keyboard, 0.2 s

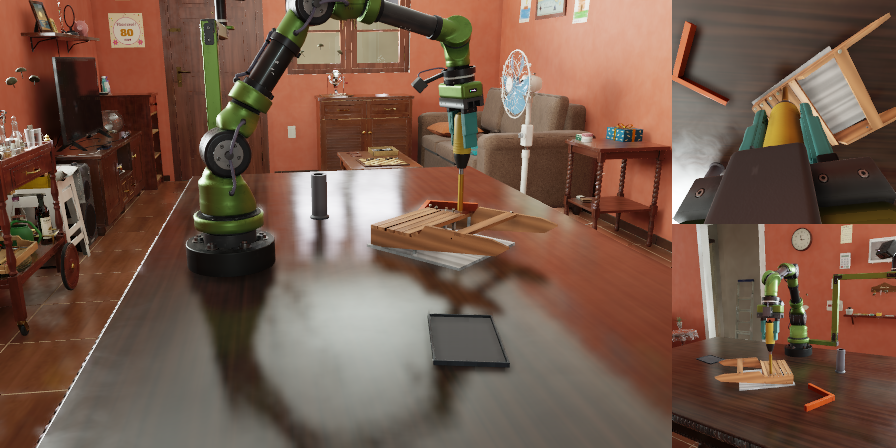R 270 173 1279, 13 99 4, 36 -1 -93, 37. Camera 382, 0 27 96, 100 2 0

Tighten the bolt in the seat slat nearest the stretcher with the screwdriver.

> d2 w1 x10
